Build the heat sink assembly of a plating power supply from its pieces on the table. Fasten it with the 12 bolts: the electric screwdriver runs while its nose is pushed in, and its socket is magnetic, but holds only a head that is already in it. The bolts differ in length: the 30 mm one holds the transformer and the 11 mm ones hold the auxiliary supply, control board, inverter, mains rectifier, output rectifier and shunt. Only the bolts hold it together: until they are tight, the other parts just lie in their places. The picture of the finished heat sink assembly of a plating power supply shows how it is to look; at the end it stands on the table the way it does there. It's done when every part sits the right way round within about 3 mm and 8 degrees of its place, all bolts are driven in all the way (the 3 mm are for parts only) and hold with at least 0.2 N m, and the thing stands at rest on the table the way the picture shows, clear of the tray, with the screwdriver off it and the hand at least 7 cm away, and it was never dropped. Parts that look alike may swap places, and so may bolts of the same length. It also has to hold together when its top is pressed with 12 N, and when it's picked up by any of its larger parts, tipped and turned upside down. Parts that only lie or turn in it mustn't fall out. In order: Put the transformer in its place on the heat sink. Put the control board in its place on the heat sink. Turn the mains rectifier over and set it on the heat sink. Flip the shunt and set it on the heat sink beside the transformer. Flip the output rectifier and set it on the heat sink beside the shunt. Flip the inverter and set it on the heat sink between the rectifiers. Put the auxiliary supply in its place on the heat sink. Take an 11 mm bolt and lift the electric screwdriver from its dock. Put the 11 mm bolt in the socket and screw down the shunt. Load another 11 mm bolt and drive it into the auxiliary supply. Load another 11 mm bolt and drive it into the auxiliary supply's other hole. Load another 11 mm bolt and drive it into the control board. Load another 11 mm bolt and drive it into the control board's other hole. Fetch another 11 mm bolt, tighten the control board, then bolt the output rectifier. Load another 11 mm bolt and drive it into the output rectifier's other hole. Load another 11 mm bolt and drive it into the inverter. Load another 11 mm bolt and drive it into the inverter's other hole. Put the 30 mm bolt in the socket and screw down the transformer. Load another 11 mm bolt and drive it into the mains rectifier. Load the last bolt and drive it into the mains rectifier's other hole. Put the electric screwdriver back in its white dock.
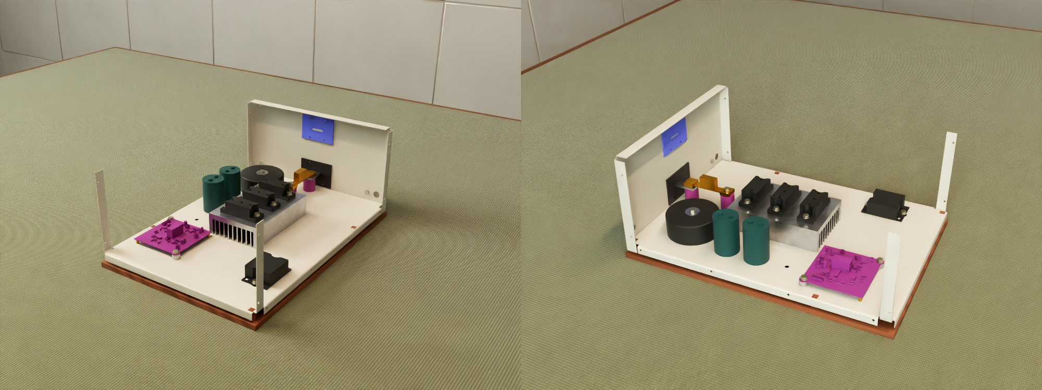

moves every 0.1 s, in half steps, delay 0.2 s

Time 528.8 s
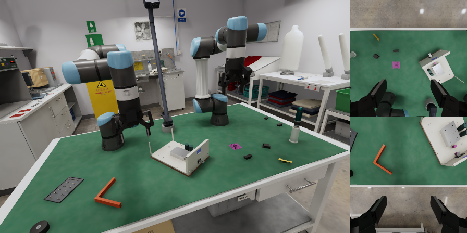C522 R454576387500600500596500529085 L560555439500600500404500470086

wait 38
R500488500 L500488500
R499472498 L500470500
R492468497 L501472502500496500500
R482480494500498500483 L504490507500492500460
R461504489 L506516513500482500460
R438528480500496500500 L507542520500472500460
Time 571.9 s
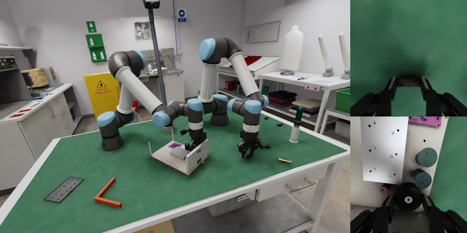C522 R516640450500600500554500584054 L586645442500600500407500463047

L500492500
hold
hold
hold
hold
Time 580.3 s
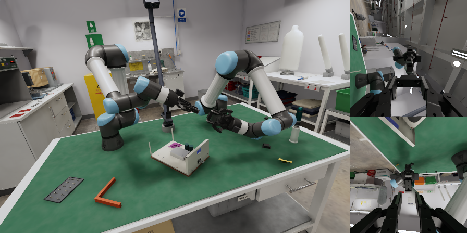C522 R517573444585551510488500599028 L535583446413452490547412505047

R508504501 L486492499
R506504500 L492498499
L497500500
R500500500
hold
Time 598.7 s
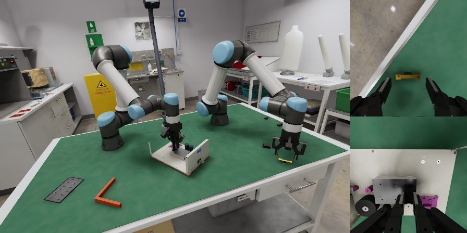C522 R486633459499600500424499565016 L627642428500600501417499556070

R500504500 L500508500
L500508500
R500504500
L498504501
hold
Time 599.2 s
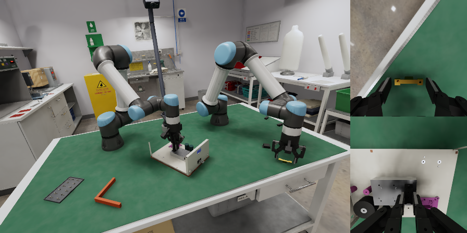C522 R486634459499600500424499565016 L627646428500600501417500556070

L500504500
hold
hold
L500500500500500500460
L500500500500500500460
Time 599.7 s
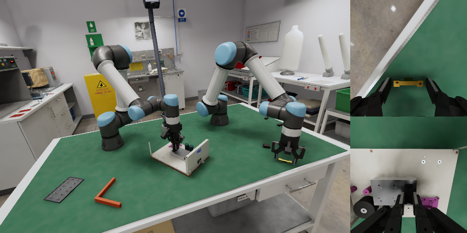C522 R486634459500600500424500565016 L627647428500600501417499556070

L500500500500500500460
L500500500500500500490
L500500500500500500490
L500500500500500500490
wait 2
L500498500
L500490500
L500482500
L500476500
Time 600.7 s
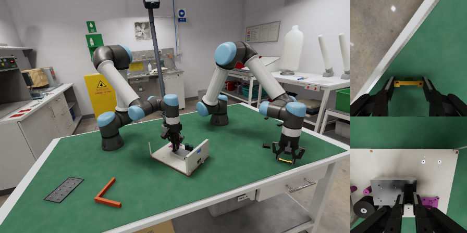C522 R486634459500600500424500565016 L627647428500600501417499556056

L500474500
L500482500
hold
hold
hold
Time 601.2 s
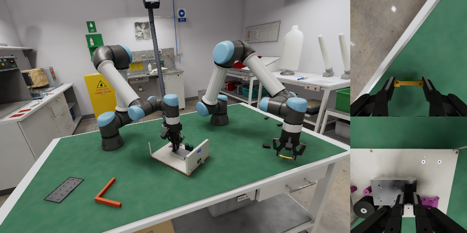C522 R486634459500600500424500565016 L627641428500600500417500556056

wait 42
R500502500500500500515
R500502500500500500509 L497488500
L494470500503498503500
L482454500508492506500
L464450505518486511500
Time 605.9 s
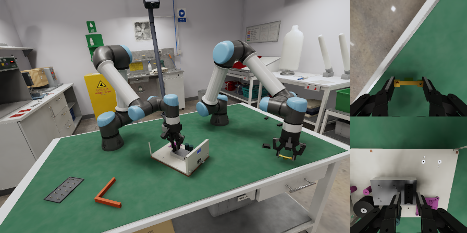C522 R486634459500600500424499565024 L627641428500600501417499556056

L453454507523482514500
L447460506526480517500
R501490502 L444464506529480518500
R500476503 L443470505530480516500
R504460502497502497500 L446474505530480516500
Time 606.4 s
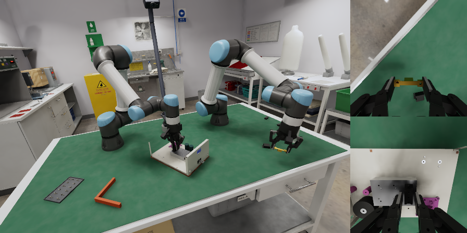C522 R486634459500600500424500565025 L617628429489598515411484543056

R513448499492502494493 L447474506532480515500
R518444500486502491500 L448474508530480513500
R524444500481504485500 L444474509533482514500
R526450499479506482500 L446472508532482512500
R526456499479504482500 L446472508533482511500
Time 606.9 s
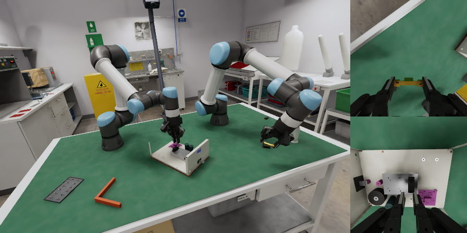C522 R489623459504600494425507565018 L603621431473589537409464519056

R523460499479504482500 L446472505533484511500
R523462499476504481500 L447472506536484511500
R523462499476504481500 L446470505536484508500
R525466502477504480500 L444468503536486508500
R525468502479506479500 L446470502536488508500
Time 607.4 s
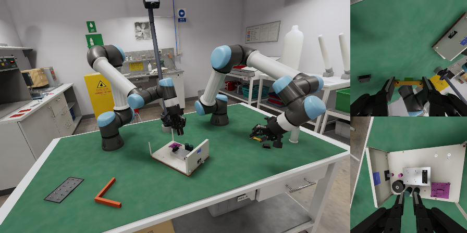C522 R495611458520594473431533564018 L588613432458572555411455493056

R525466502477506480500 L447472503538486507500
R526466499477504480500 L449472505538488507500
R527466498477502480500 L447470503538490507500
R526468499479502479500 L444472503536490505500
R526466499479504479500 L446472505538490504500
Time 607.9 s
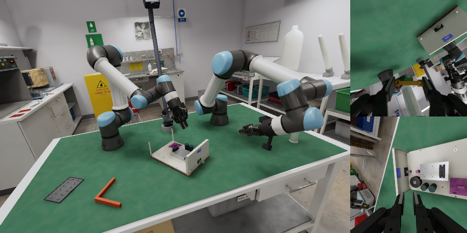C522 R502601459535581453442558558018 L574604434448549570416457467056

R524466500479504479500 L449472505538492504500
R525464502479504479500 L446470505539494506500
R525462502477502480500 L446470505539496506500
R526464499477502480500 L446470505541496504500
R523464496479502479500 L447470503540496503500
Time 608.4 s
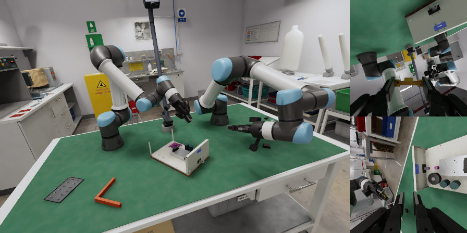C522 R509591459547563438457578546018 L559596435442523578420469449056

R526462496479502479500 L449472502538498504500
R527462495479502479500 L447470506538500504500
R529468496479502479500 L444468512540500503500
R526474496481502482500 L441470517537502503500
R522482494485502486500 L445474519531502502500
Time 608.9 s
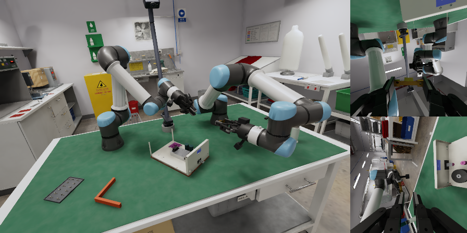C522 R516580458556540427474592530018 L545587436440494580421487440056

R518490490489500491500 L456478522521502503500
R517498486 L470486523510500502500
R512504487 L480492520
R509502489499500498500 L488496513
R508502493 L494498508
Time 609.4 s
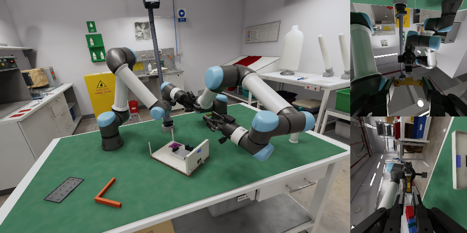C522 R521576456558526423485597520018 L532581442442474577420500440056

hold
R500500500
hold
hold
hold
hold
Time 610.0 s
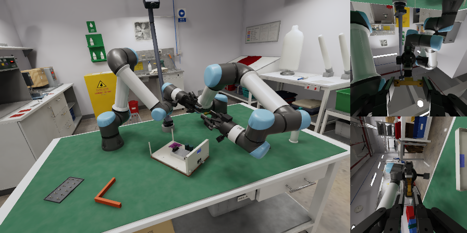C522 R523576455559525423485597520018 L530580444442474577420500440056

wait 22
R502502496
R511506482
R519510470501500502500
R518510471
R513508481
R508506488
R505502493
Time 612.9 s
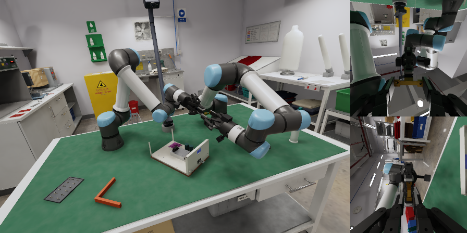C522 R526578450558526423484597520018 L530580444442474577420500440056

R505502496
R503502497500500500482
hold
hold
hold
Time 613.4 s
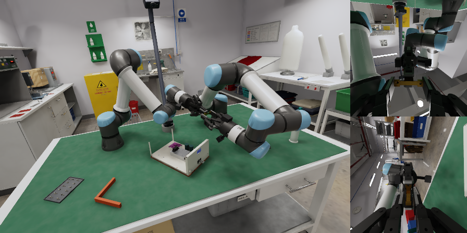C522 R527579448558526423484597520018 L530580444442474577420500440056

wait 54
L500500500500500500515
L500500500500500500514
hold
hold
hold
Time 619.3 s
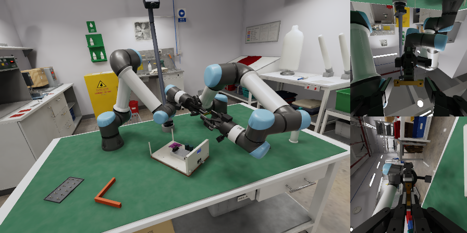C522 R527579448558526423485597520007 L530580444442474577420500440071

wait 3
L505502493
L518508479
R497498505 L531514468502500499500
R486492517 L539518466500500497500
R478492527502500499500 L550520475498502491460
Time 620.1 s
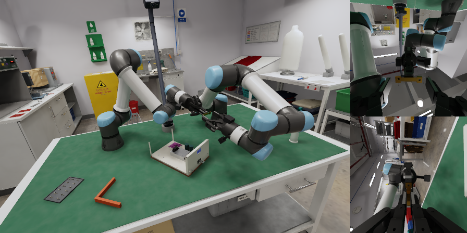C522 R527579448558526423484597520007 L533581441442474577420500440070

R479500521507502499500 L568524499494502481500
R484508512517504498500 L579526524492502473500
R486516505526506499500 L582524543491502468500
R486524499531508497500 L580522552490504464500
R486528496534510497500 L580522558488502462500
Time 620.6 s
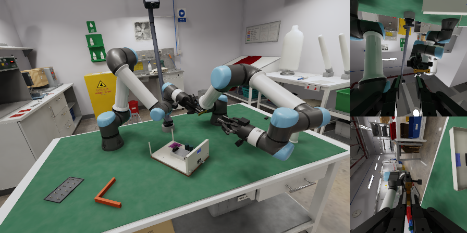C522 R522579453558531424487595529007 L550588440440487579420511441030

R486528496534510497500 L582524561487500461500
R486526496533510498500 L581526559487500461500
R488524495533512498500 L581528557487500461500
R489522494534514500500 L583528555487498461500
R490522495533514501500 L578528554486496462500
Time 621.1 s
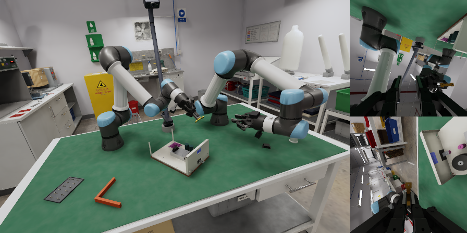C522 R519587451552551432494582557007 L572595456440515578428532438030

R488524495533514501500 L580526558486496462500
R488526495530514501500 L577526561486494462500
R488526492530516501500 L577526561486492462500
R489524491530518501500 L577526558487492464500
R488524492531518502500 L578526556487490464500
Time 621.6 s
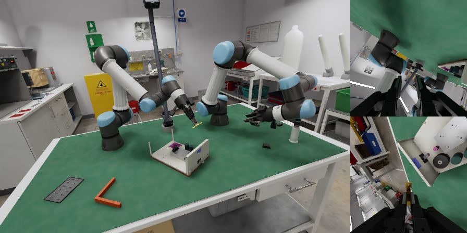C522 R516594450543570443504562578007 L594602472444543571446546430030

R488526492530518503500 L580526555485488465500
R488528492527520503500 L580524555485488465500
R488528492527522503500 L578524554485488465500
R489528494528520505500 L578524554484486466500
R491526492527520506500 L581524557484484466500
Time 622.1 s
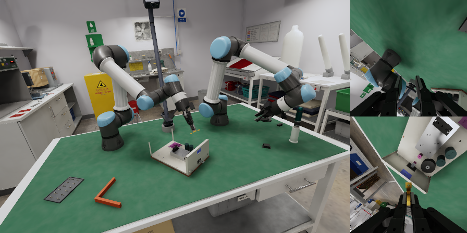C522 R512601447533584457519539590007 L616609487454567558471550419030

R491526492527522506500 L581524554484484466500
R491528492525524507500 L583524553482484468500
R489530494523522509500 L580522552482484470500
R488528492523522509500 L581520557482482470500
R489530491525524510500 L581522559482480470500
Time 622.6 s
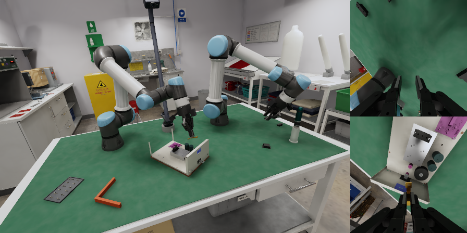C522 R510609446520594473537518591007 L638616501468586540499542409030

R489530491523524512500 L581526559481480472500
R491532489522524510500 L581528554479480473500
R492536491520524511500 L580528550481480475500
R494538490518522511500 L580526552479480476500
R499542487514516509500 L577528552479480476500
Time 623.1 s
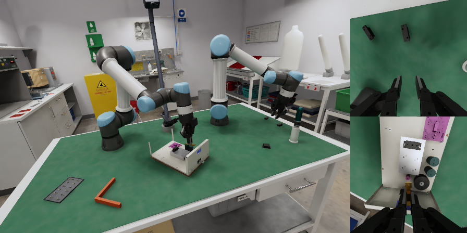C522 R507618443507599492556503583007 L661623517484597519526522406030

R509548486508510506500 L570536547480482480500
R515548484 L556544536484486485500
R515538487 L532544522491492489500
R511526491 L514536509
R506514495 L503524503
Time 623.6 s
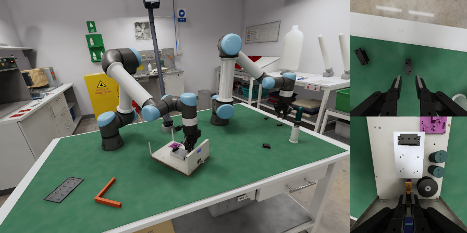C522 R508630439500600500565500576007 L679633529498600501543501410030

R503508497 L500516500
R502504499
L500502500
hold
hold
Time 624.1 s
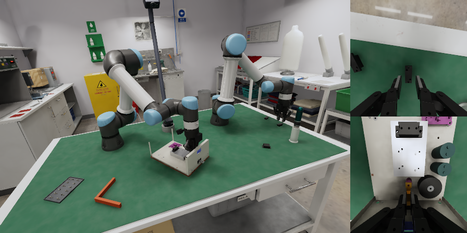C522 R510633438500600500565500576007 L680637530500600500543500410030

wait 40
R500502500 L499506498
R500506500501500502500 L496522498
R500508500 L496534498
R500506500501500502500 L499528498
R500504500 L500516500
R500504500 L500512500
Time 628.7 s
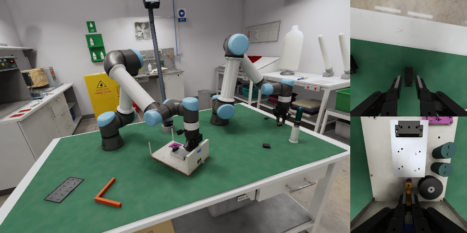C522 R510634439499600500565500576007 L679642529500600500543500410030

R500504500 L500508500
R500504500 L500506500
L500504500
L500504500
L500502500
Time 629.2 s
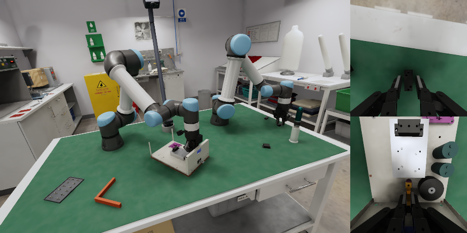C522 R510635439499600501565500576007 L679645529500600500543500410030

L500502500
L500502500
hold
L500500500500502500470
hold
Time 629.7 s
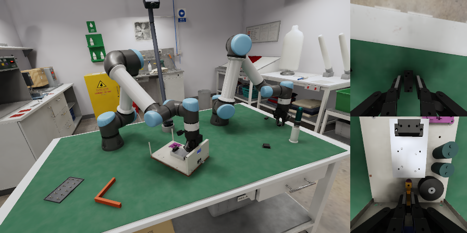C522 R510635439499600501565500576007 L679646529500600500543500410030

hold
hold
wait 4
L500498500
L500490500
L500480500
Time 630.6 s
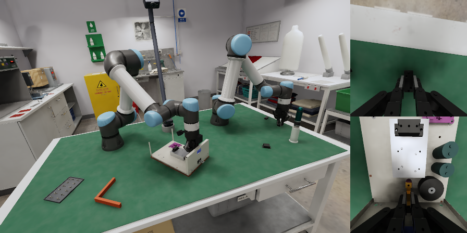C522 R510635439499600501565500576007 L679646529500600500543500410016

L500474500
L500476500
L500486500
hold
hold
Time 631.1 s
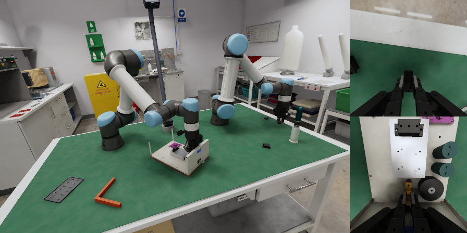C522 R510635439499600501565500576007 L679640529500600500543500410016

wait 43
R500502500500502500514 L497492497
R500502500500502500508 L492474494500498503500
R500502500500500500500 L480460486504498507500
L458456473510496515500
L436458460515492524500
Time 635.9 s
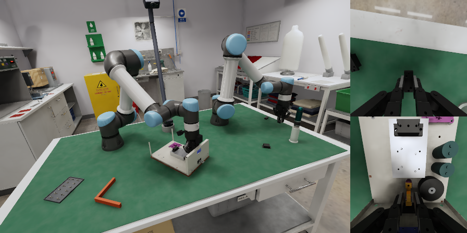C522 R510636439499600501565500576020 L678638529499600500543500410016

L427460452519492528500
R500494500 L420462448522492531500
R501482502 L414466447522490531500
R501466504499500498500 L413470449522490531500
R500454506495498494500 L417476450522490531500
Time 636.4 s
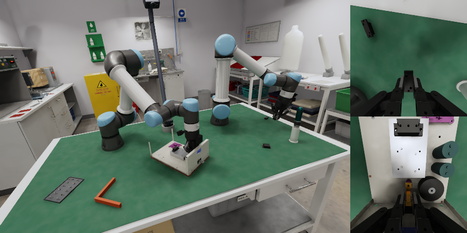C522 R510635439499600501565500576015 L662626518480597514546522414016

R502446506492498488540 L414478450522490531500
R505446509490498482540 L414478450523490533500
R505448512487496479539 L416476449523490530500
R505448512486496478500 L416474446525492531500
R506450510486498478500 L416474446525492531500
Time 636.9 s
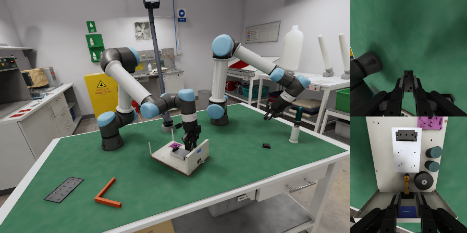C522 R510623440508600495564499577048 L639619505454584530544551426016

R509454513484498479500 L417474450526492530500
R509454516484496479500 L415474452525492529500
R507454515486496478500 L417476450525492529500
R508452512486498478500 L416476446528492529500
R506452510484498479500 L416474443528494529500
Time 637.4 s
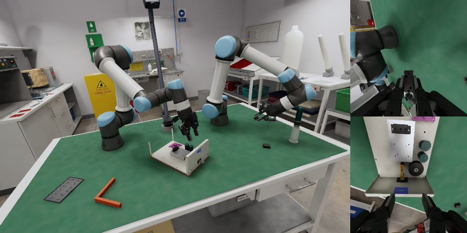C522 R512609444528594482561497579057 L616612491434561544532576443016

R506452513484496479500 L415472442528494529500
R508454512484496479500 L415472444528494529500
R509454511484498479500 L416474446528494529500
R506454510484498479500 L417476445529496528500
R506452510484498479500 L419476443529496528500
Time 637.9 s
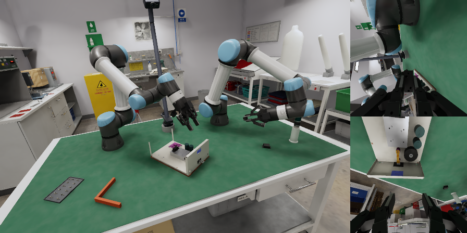C522 R514596447547583470558497581057 L592604476421530553513593466016

R506454513484498479500 L422476444529496528500
R506452513483498478500 L420476442529496528500
R508454512483498478500 L422474444529498528500
R509458508486498481500 L420472445529498528500
R508464506486498483500 L417472445529500528500
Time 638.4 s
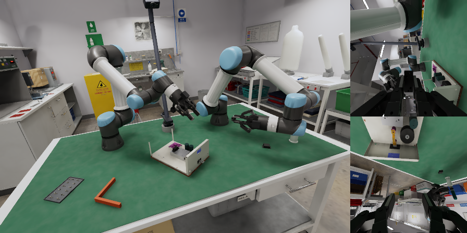C522 R516583450563567459556498583057 L570597461417497555491599491016

R508470503488498486500 L416472446529500528500
R511480501492498488500 L410470448529500528500
R511492498 L411470456527500525500
R510502494497500497500 L420470469523500520500
R512504492 L436474484516500515500
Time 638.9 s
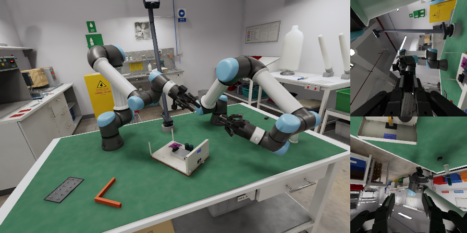C522 R518573452572552454555500584057 L548589447422464552468593516016

R510506494 L455480500509500508500
L471486507
R502500499 L482490507
L490494506
hold
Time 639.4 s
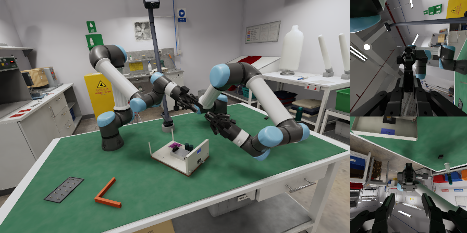C522 R521574451572550453555500584057 L532582444427450547459587528016

L500500500
hold
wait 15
R503504497
R516512491
R527520485500500497500
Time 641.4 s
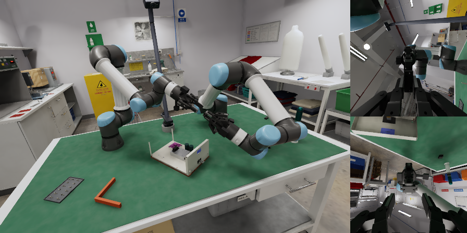C522 R521574450573550453554500584057 L531581444427450547459587528016

R525520483
R521514487
R516510491
R510508494
R506504495
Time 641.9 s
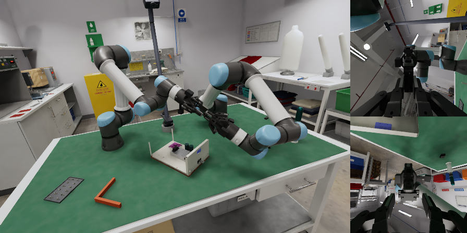C522 R527579447573550453555499584057 L531581444427450547459587528016

R505504496
hold
R503500500
hold
R500500500500500500493
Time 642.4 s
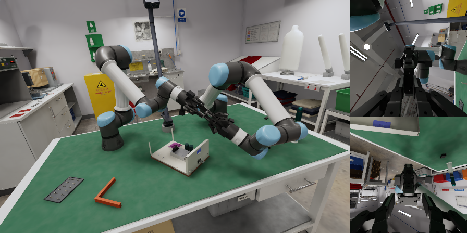C522 R528580446573549453555499584057 L531581444427450547459587528016

hold
hold
hold
R500500500500500500496
hold
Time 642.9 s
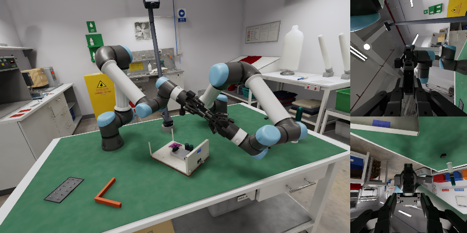C522 R528580446573549453554499584050 L531581444427450547459587528016

R500500500500500500490
R500500500500500500490
R500500500500500500490
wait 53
L500500500500500500514
hold
